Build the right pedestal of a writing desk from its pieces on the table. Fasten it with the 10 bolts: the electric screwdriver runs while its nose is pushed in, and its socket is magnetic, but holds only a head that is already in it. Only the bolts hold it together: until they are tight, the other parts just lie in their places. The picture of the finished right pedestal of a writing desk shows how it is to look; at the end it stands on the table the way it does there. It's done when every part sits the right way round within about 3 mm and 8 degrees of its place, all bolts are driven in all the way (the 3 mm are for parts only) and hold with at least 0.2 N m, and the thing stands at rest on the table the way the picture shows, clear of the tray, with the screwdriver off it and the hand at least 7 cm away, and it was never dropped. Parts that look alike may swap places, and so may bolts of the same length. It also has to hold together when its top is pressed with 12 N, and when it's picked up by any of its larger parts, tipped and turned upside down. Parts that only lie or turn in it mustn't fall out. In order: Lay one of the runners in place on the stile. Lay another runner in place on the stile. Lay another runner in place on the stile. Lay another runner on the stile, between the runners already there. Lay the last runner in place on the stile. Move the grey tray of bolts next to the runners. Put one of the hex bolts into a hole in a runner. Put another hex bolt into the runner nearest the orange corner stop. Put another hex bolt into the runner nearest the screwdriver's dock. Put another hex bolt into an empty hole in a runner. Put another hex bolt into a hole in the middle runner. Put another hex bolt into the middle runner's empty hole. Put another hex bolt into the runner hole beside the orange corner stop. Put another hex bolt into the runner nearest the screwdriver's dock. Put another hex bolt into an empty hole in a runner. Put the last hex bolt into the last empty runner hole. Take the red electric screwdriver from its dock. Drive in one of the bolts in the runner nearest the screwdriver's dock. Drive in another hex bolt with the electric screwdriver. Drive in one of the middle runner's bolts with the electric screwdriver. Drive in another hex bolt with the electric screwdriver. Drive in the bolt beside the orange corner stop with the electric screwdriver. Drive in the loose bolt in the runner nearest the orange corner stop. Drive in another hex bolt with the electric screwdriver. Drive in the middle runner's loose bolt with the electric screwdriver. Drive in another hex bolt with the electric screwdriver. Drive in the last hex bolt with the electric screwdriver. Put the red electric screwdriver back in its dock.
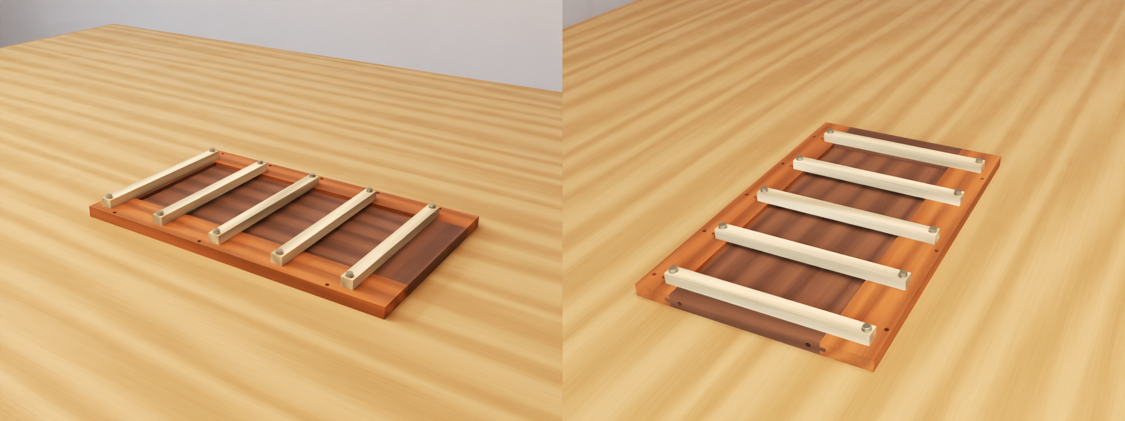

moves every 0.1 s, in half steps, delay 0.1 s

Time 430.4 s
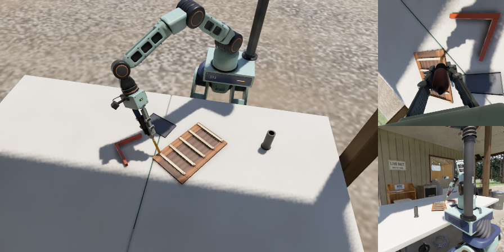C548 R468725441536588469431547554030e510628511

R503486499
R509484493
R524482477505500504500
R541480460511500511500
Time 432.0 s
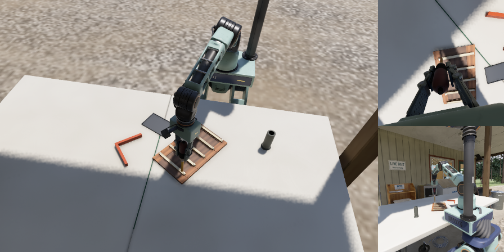C548 R505717407499600498421500561030e545633487

hold
hold
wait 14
R503500499
R507500498
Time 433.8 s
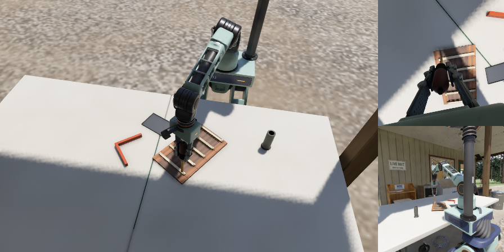C548 R505718406499600498421501561030e545634486

R511500498
R513500499
R511500498
R507502498
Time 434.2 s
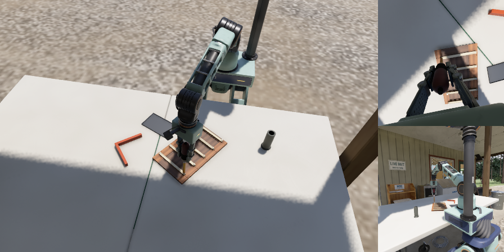C548 R507718406499600498421501561030e546634486

hold
R500502500
R500504500
R498506499
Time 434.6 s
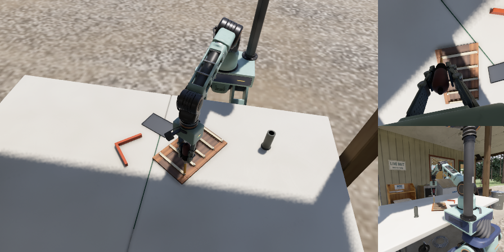C548 R508719406499600498421501561030e546634486

R499508502
R499512502
R499514502
hold
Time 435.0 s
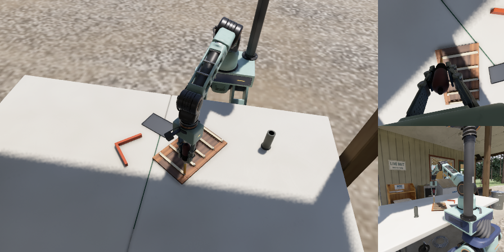C548 R508720406500600497421501561030e546634486

R497514501
hold
hold
hold
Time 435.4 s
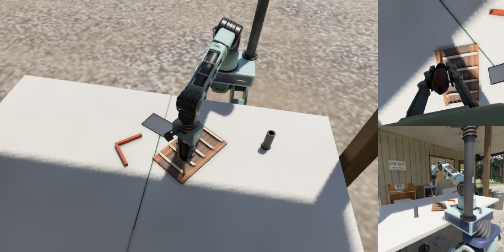C548 R507720406499600497421501561030e546634486

hold
R500510500
R500510500
hold
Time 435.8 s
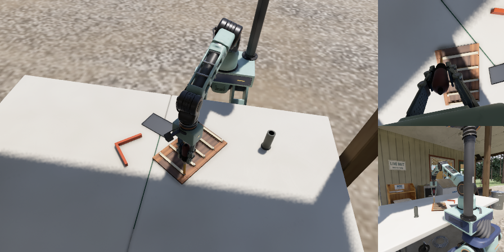C548 R507721406499600497421501561030e546634486

hold
hold
hold
hold
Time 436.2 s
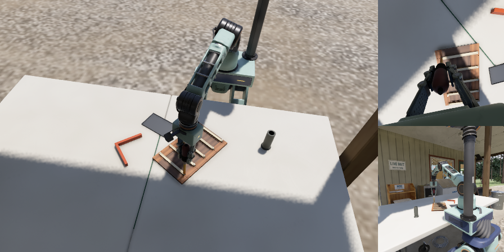C548 R507721406499600497421501561030e546634486

hold
hold
hold
R500512500
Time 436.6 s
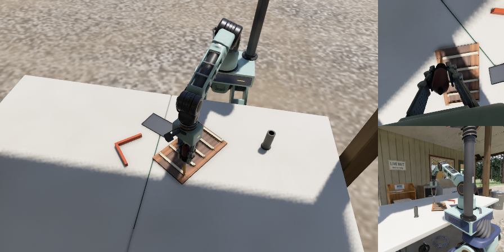C548 R507721406499600497421501561030e546634486

hold
R500512500
hold
hold
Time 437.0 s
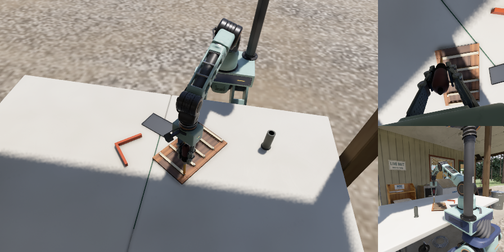C548 R507721406499600498421501561030e546635486

hold
hold
R500512500
hold
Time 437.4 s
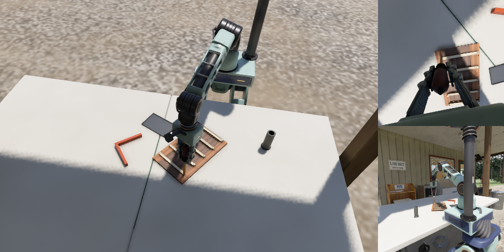C548 R507721406499600498421501561030e546635486

hold
hold
hold
hold
